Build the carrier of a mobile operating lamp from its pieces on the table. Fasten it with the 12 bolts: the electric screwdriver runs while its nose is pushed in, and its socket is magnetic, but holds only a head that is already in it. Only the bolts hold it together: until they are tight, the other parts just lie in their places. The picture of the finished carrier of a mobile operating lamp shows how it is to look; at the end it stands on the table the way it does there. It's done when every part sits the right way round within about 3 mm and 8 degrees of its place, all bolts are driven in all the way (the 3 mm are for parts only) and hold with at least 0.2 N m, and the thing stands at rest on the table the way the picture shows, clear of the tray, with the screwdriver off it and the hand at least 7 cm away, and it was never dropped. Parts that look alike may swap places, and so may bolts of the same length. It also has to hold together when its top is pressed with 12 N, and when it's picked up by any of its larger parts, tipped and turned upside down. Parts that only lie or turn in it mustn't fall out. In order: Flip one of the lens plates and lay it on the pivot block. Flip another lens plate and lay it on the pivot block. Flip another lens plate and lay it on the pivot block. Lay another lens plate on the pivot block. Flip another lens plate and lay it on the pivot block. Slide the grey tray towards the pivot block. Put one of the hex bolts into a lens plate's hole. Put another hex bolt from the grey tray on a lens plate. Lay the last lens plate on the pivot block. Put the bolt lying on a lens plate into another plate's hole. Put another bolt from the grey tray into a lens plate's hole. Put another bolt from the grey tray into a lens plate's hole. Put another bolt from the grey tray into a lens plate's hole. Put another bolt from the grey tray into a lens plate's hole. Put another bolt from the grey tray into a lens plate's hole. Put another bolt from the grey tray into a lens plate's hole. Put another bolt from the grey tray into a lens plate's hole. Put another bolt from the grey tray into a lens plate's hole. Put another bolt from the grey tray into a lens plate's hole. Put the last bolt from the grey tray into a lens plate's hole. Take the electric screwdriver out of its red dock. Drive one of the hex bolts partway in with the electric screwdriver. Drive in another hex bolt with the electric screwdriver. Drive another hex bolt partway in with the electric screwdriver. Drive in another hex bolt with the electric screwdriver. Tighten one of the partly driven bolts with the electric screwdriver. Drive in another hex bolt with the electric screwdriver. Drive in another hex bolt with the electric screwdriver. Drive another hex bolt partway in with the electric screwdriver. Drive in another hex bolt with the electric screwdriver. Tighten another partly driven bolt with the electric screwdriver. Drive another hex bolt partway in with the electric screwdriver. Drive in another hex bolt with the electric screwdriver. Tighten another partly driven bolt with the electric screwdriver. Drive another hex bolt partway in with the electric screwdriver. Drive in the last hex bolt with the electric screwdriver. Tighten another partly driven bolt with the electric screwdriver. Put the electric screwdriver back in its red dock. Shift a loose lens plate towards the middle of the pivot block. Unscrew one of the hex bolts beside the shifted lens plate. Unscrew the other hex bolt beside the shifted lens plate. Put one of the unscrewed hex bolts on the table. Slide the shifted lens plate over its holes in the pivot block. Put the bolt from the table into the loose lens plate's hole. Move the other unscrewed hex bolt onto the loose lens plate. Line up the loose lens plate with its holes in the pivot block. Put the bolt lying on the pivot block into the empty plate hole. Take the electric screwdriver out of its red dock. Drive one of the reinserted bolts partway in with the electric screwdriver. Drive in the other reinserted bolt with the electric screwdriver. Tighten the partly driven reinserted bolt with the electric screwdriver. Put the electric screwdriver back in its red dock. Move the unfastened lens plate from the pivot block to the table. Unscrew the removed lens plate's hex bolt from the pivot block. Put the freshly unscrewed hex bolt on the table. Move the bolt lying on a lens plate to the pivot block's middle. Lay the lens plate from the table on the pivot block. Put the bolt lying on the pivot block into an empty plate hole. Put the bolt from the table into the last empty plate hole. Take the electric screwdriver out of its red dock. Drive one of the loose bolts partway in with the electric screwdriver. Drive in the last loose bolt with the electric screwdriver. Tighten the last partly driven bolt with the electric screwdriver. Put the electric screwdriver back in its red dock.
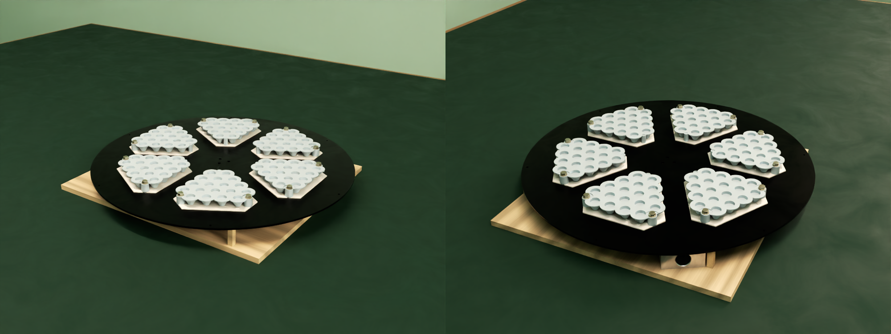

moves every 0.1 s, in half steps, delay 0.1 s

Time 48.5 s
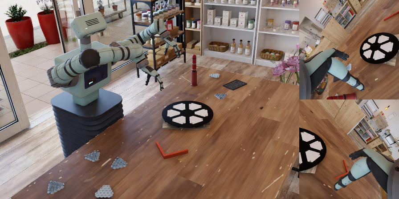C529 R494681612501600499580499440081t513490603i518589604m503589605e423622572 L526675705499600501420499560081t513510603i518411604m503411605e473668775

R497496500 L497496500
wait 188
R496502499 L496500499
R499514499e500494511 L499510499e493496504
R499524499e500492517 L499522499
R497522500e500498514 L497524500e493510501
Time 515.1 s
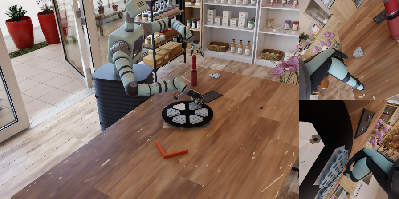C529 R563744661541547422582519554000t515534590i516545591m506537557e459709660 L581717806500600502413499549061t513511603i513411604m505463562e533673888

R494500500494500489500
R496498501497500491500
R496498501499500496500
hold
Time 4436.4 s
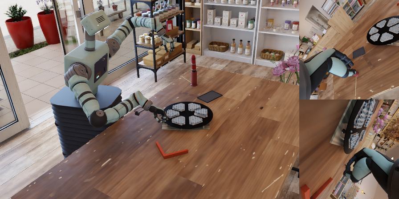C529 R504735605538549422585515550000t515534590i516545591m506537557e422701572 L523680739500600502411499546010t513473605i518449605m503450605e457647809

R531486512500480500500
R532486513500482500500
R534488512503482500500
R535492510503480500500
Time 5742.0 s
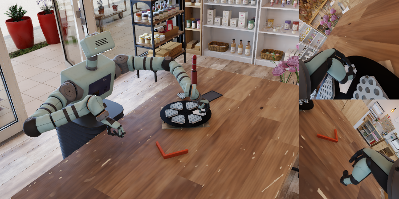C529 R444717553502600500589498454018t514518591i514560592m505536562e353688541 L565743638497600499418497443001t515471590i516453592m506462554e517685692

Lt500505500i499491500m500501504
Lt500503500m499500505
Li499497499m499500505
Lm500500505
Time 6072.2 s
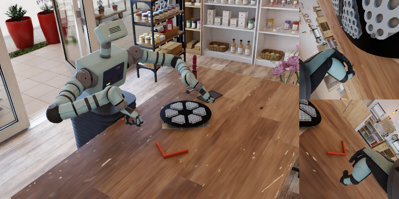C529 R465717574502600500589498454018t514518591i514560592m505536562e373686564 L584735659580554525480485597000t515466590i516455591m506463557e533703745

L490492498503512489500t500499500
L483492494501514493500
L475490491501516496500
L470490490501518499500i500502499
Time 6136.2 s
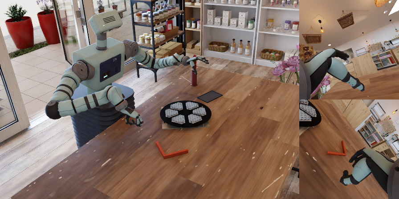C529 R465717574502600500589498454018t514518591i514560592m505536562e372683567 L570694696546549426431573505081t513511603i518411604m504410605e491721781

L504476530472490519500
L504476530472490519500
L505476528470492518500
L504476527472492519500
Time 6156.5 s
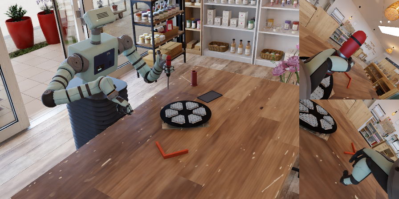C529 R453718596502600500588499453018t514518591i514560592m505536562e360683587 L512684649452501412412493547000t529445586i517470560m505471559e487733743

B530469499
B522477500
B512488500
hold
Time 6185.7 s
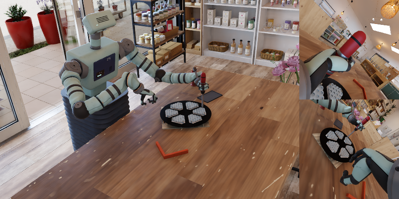C529 R484713618502600501598498521018t514518591i514560592m505536562e400692578 L558708642437497422422501563000t530445585i517470560m505471559e503720729

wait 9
Lm499491488
hold
hold
Li501492486
hold
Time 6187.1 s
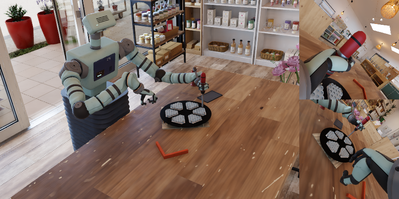C529 R484713618502600501598498521018t514518591i514560592m505536562e400692578 L558708642437497422422501563000t530445586i517470560m504471559e503720729

Lm500491488
hold
hold
Lm501491488
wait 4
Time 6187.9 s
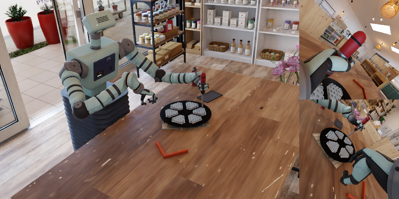C529 R484713618502600501598498521018t514518591i514560592m505536562e400692578 L558708642437497422422501563000t530445586i516470560m505471559e503720729

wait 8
Lt499496497m500491488
hold
hold
hold
hold
Lt499496498
hold
hold
Li502493485
hold
hold
hold
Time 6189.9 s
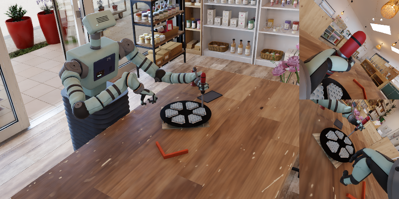C529 R484713618502600501598498521018t514518591i514560592m505536562e400692578 L558708642437497422422501563000t530445585i517470560m505471559e503720729

hold
L499496501t498496498
Lm499491488
L499494504
hold
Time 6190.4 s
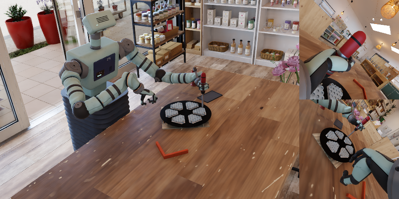C529 R484713618502600501598498521018t514518591i514560592m505536562e400692578 L559708643437497422422502563000t530445586i517470560m504471559e503720729

L497496503
hold
hold
Lm500491489
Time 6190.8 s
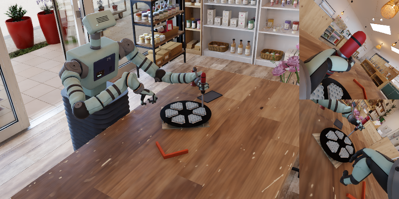C529 R484713618502600501598498521018t514518591i514560592m505536562e400692578 L559709643437497422422501563000t530445586i517470560m504471559e503720730

hold
Lm501491489
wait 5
Li501492486m500491488
hold
hold
hold
hold
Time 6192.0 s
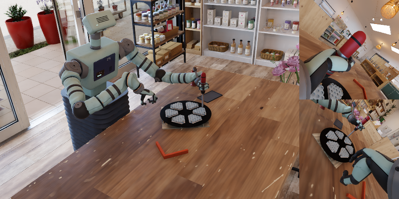C529 R484713618502600501598498521018t514518591i514560592m505536562e400692578 L559709643437497422422501563000t530445585i516470560m505471559e503720730

hold
hold
Lt498496497
hold
hold
hold
Lm500492488
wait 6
Lt499497498
hold
hold
hold
hold
hold
Li502493485
hold
hold
hold
Lt498496498
hold
hold
Lm499492488
hold
hold
hold
hold
Lm500491488
hold
Li501492486
Lm501491488
hold
hold
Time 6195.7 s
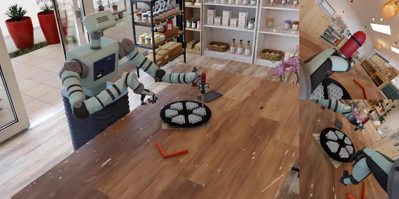C529 R484713618502600501598498521018t514518591i514560592m505536562e400692578 L559709643437497422422502563000t530445585i516470560m505471559e503720730

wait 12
Lm500491488
L497496500
L497498500
L497498500
hold
L499498501
L499498501
Lt499495497
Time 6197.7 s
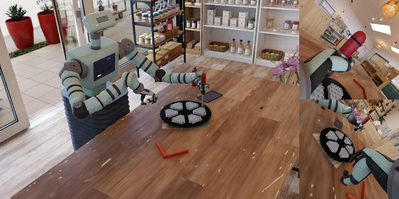C529 R484713618502600501598498521018t514518591i514560592m505536562e400692578 L559709643437497422422502563000t530445585i516470560m505471559e503720729

hold
Li502493486
Lm499491488
hold
hold
hold
Lt498496498
Lm500491488
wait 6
Lm501491488
Lt498496498
hold
hold
hold
hold
Li501492486
Lm499491488
hold
hold
hold
hold
Lt498497498
hold
hold
hold
hold
Lm500491488
hold
hold
hold
Lt499496497
hold
hold
Lm501491488
hold
hold
hold
hold
Lt498497498m500491488
hold
hold
Lt499497499
hold
Lm499491488
hold
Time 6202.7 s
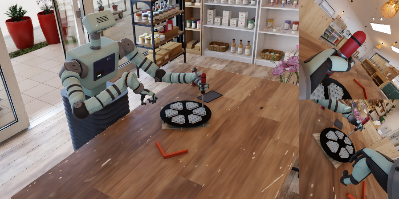C529 R484713618502600501598498521018t514518591i514560592m505536562e400692579 L559709643437498422422501563000t530445586i516470560m505471559e503720729

hold
hold
hold
hold
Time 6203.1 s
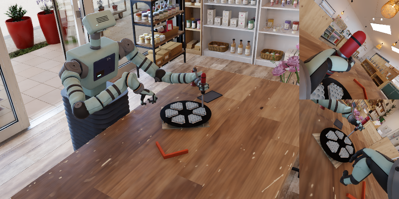C529 R484713618502600501598498521018t514518591i514560592m505536562e400692579 L559709643437497422422501563000t530445586i516470560m504471559e503720729

hold
hold
Lt498496498
Lm500491488
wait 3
L497496500m501491488
L497494500
hold
hold
L496496501
Lt499496497
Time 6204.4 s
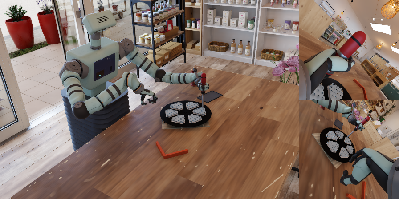C529 R484713618502600501598498521018t514518591i514560592m505536562e400692578 L559709642437497422422501563000t530445586i516470560m505471559e503720729

hold
hold
Li502492486m500491489
hold
Lt498496498
L496496501
hold
Lm499491488
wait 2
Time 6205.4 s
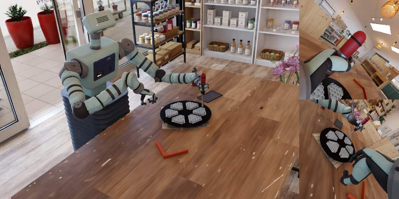C529 R484713618502600501598498521018t514518591i514560592m505536562e400692578 L558709642437498422422502563000t530445586i516470560m504471559e503720729

hold
hold
hold
hold
Lm500491488
hold
hold
Lm501491488
hold
hold
hold
hold
hold
hold
hold
hold
Li501492486
Lm500492488
hold
hold
Lm499491488
hold
hold
hold
hold
hold
Lm501491488
hold
Lt499497498
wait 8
Li502492486
hold
hold
hold
Lm499491488
hold
hold
hold
Lt498496498
hold
Lm500491488
hold
hold
Lm501491488
hold
hold
hold
hold
L497500503
L497502503499500501500
L497506500
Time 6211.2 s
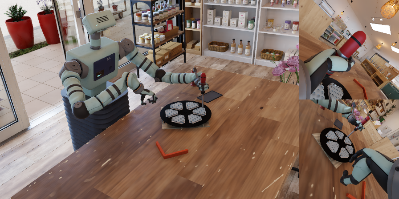C529 R484713618502600501598498521018t514518591i514560592m505536562e400692578 L558709643437497422422502563000t530445586i517470560m505471559e503720729

L497508500499500501500
L499508501
hold
Lm499491488
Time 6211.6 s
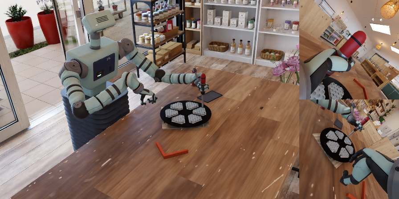C529 R484713618502600501598498521018t514518591i514560592m505536562e400692579 L559710643437497422422502563000t530445586i517470560m505471559e503720729

hold
Li501492486
hold
hold
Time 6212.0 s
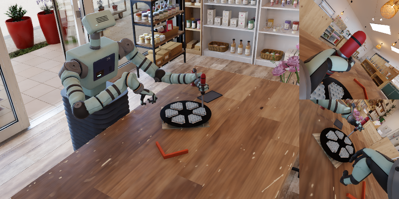C529 R484713618502600501598498521018t514518591i514560592m505536562e400692579 L559710643437497422422502563000t530445586i516470560m504471559e503720729

hold
L499504501
hold
L499504501
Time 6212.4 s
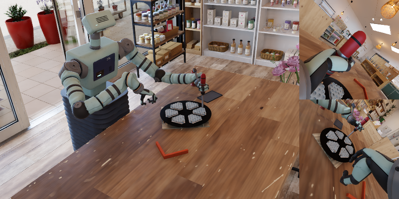C529 R484713618502600501598498521018t514518591i514560592m505536562e400692579 L559710643437497422422502563000t530445586i516470560m504471559e503720729

L499506501
hold
hold
hold
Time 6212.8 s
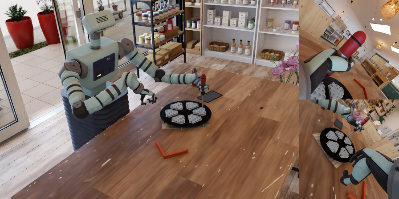C529 R484713618502600501598498521018t514518591i514560592m505536562e400692579 L559711643437497422422502563000t530445586i516470560m504471559e503720729

Lm500491488
L497506500
hold
hold
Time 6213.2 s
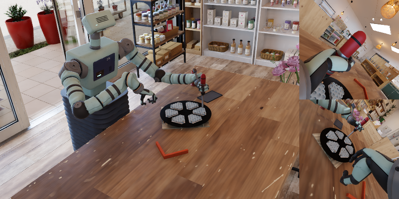C529 R484713618502600501598498521018t514518591i514560592m505536562e400692579 L559711643437497422422502563000t530445586i516470560m504471559e503720729

hold
hold
hold
Lm501491488
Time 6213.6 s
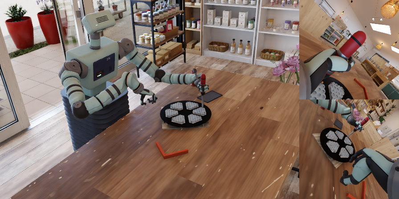C529 R484713618502600501598498521018t514518591i514560592m505536562e400692579 L559711643437498422422502563000t530445586i516470560m504471559e503720729

hold
hold
hold
hold
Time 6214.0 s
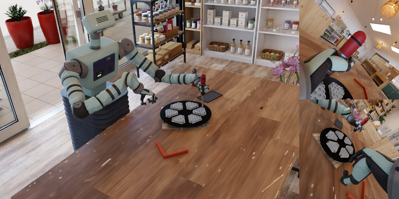C529 R484713618502600501598498521018t514518591i514560592m505536562e400692579 L559711643437498422422502563000t530445586i516470560m505471559e503720729

hold
Lt499496497m499492488
L499506501
L499504501
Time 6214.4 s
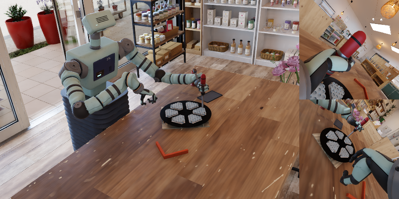C529 R484713618502600501598498521018t514518591i514560592m505536562e400692579 L559711643437497422422502563000t530445585i516470560m505471559e503720729

L497500500
L497496500499500501500
L497494500500500500500
L499492501
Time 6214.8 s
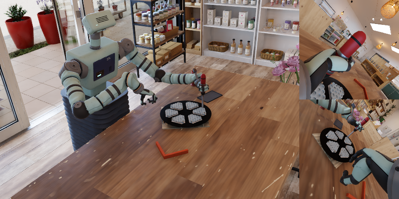C529 R484713618502600501598498521018t514518591i514560592m505536562e400692579 L559710642437498422422502563000t530445585i516470560m504471559e503720729

L497488503t498497498
L496484501
L497482500
L496484501
